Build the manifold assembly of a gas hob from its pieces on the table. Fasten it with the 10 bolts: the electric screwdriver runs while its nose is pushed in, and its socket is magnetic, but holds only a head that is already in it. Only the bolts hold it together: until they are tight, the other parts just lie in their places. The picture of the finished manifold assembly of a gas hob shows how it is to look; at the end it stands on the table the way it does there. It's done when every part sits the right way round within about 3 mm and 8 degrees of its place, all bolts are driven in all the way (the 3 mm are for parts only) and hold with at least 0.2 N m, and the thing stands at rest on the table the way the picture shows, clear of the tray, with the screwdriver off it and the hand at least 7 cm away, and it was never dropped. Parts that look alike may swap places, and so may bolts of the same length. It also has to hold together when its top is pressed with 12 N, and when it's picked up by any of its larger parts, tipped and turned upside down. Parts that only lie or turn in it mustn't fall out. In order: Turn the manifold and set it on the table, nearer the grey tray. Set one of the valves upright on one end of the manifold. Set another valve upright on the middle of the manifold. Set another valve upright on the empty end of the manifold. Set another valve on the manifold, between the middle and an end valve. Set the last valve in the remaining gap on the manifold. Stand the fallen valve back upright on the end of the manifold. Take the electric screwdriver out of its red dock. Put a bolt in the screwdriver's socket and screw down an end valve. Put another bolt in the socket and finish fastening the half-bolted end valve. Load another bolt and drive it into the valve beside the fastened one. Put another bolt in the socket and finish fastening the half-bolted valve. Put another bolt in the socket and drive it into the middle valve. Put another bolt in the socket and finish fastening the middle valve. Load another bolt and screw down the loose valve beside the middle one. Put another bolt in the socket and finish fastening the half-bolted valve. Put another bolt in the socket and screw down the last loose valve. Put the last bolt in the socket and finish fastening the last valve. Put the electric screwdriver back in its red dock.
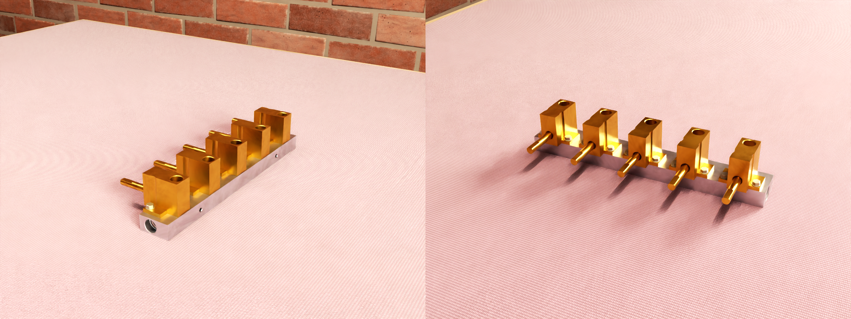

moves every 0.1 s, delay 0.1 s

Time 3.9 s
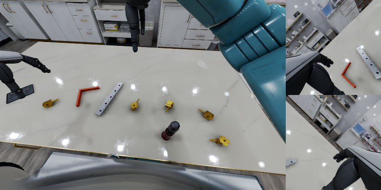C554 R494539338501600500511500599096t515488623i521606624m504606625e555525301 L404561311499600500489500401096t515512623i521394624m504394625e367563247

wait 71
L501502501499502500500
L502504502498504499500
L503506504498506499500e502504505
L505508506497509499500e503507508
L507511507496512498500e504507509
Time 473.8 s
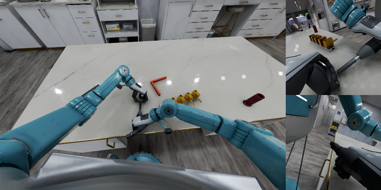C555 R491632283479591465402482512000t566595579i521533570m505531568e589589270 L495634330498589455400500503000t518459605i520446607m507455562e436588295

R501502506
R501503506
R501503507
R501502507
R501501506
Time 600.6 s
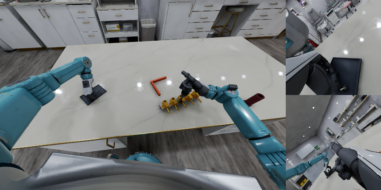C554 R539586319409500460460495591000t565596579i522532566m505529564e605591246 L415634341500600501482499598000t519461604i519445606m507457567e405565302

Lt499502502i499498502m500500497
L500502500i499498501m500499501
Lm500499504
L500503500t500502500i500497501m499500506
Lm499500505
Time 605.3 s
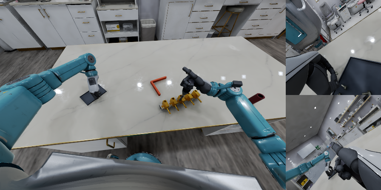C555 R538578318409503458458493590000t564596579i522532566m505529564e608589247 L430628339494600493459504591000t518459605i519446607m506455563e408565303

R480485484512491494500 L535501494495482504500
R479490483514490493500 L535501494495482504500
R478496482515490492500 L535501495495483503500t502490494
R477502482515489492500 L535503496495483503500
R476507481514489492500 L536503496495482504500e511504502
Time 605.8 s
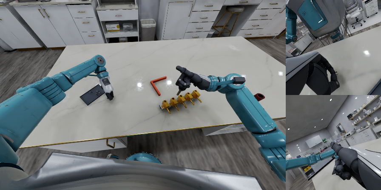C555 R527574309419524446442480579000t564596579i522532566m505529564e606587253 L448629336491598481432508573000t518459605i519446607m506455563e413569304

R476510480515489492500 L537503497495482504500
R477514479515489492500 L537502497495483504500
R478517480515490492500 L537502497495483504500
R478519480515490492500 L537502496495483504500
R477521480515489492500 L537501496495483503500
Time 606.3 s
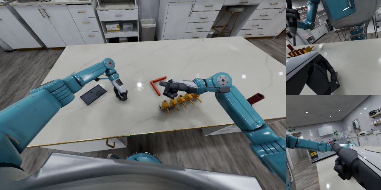C555 R516582298435549441425471559000t564596579i522532566m505529564e602589257 L468630334491595469412507547000t518459605i519446607m506455563e420572304

R477522479515489492500 L537501496495482504500
R477523478515490492500 L536502496495482504500
R477526478515490492500 L534502496496483504500t502490495
R477529479515490493500 L532502496496484503500
R478533481515489493500 L527504497496486503500
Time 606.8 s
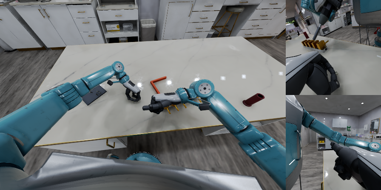C554 R504597287455571446411470535000t564596579i522532566m505529564e596592259 L487631331495591459402502517000t518459605i519446607m506455563e425576303

R480538482515490493500 L521506498497489502500
R480540483514490493500 L514506499499493501500i503512490
R480540483513491493500 L507506499
R482537487512493494500 L502505499500499500500t501490495
R486533493509495496500 L500504500
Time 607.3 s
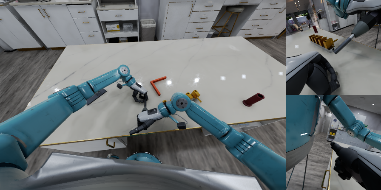C555 R494618278473587458404476512000t564596579i522532566m505529564e587597259 L496634330499589455400500503000t518459605i519446607m506455563e428578302

R492525501506496497500
R498517506 L499502500
R500509507
R500504504
R500501502
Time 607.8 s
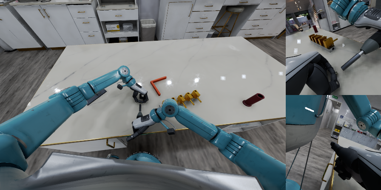C554 R491629280478590462402479506000t564596579i522532566m505529564e584599260 L496634330499589455400500503000t518459605i519446607m506455563e428578302

hold
hold
R500499501502500501500
hold
R500499500501500500500
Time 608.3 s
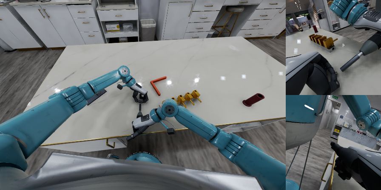C554 R491629280478590463403478506000t564596579i522532566m505529564e584599260 L496634330499589455400500503000t518459605i519446607m506455563e428578302

hold
hold
Lt501491496i503513490
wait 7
Li503513489
R500500501
R500501501
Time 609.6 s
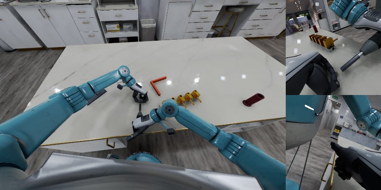C554 R491629280478590463403478506000t564596579i522532566m505529564e584599260 L496634330499589455400500503000t518459605i519447607m506455563e428578302

R500502502502501500500
R501504503
R501506503503501499500
R501506503 L499501500
R500505504502501499500
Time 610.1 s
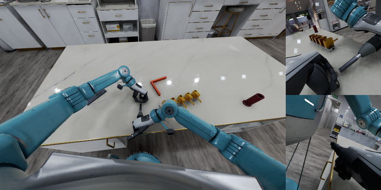C554 R491632281478591466403479507000t564596579i522532566m505529564e584599259 L496634330499589455400500503000t518459605i519447607m506455563e428578302

R500503505
R500502506502500500500
R501501506
R501501505
R501502506 L500501499t501491497
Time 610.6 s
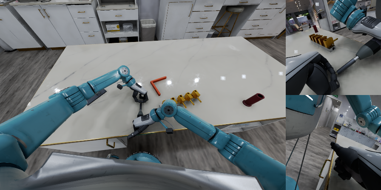C554 R491633283478592467403479506000t564596579i522532566m505529564e584599260 L496634330499589455400500503000t518459605i519447607m506455563e428578302

R501502506
R500502506
R500501506 Lt501494498i503511490
Lt501497500i502509493m500500501
Lt500499501i501505496m500500502
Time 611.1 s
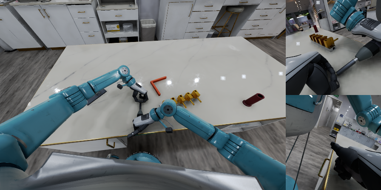C554 R491634285478592468403478506000t564596579i522532566m505529564e583599260 L496634331499589455400500503000t517459605i519446607m506455563e428578302

Lt501500501i501503498m500501504
Lm500501504
Lm500500504
Lt500499500
Lm500500502
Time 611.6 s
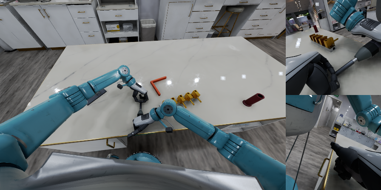C554 R491634285478592468403479506000t564596579i522532566m505529564e583599260 L496634331499589455400500503000t518460606i519446607m506456569e428578302

hold
hold
hold
hold
hold
hold
hold
hold
hold
hold
L500502497
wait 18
Lt501499500
hold
hold
hold
hold
hold
hold
hold
hold
hold
hold
hold
hold
hold
R501499502 Lt500499500i500502499
R501498501 Lt500499500i500501500
Lt500501500i500499500
R500499501 Lt500502500i500498500
Lt500503500i500497500
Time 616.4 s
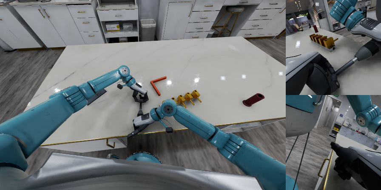C554 R491634285478592468403479506000t564596579i522532566m505529564e583599260 L496634331499589455400500503000t517460605i519445607m506456570e428578302

R500499501 Lt500504501i500496500
Lt500509502i499492501m500500502
R500498500 Lt500511502i498491501m500500503
R500496498 L499500498t500511502i498495501m500500503
R500493494499500500500 L499496499t500508502i499497501m500500503
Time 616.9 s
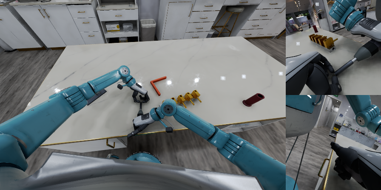C554 R491633284478592467403479507000t564596579i522532566m505529564e583599260 L496634330499589455400500503009t518470606i518436607m507456572e428578302

R501490491 L499489500t500503502i500499501
R502485489 L498481501500499500500t500495498i501504498m499500500
R506479492498501502500 L495473501501498501500t501487495i502511495m500500497
R510473498495503504500 L490464500502497501500t502482492i503515492
R516466506492504505500 L488462499502497501500t501487495i502511495m500500497e474485502
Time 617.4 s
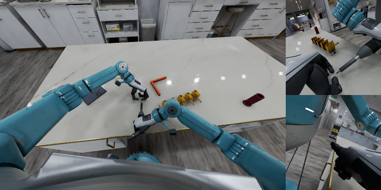C555 R494624280474589463403476510000t564596579i522532566m505529564e587598258 L493623330499590457400499500000t518462603i520445603m506457571e421575303

R522460511490506507500 L487465499501497501500t499507503i498492504m500500502
R527457516488507508500 L489473501501497501500m500500504
R530457518487507509500 L492482501t499509504i498491504m500500502
R530460519487507509500 L495490501500499500500m500500501
R530465518486507509500
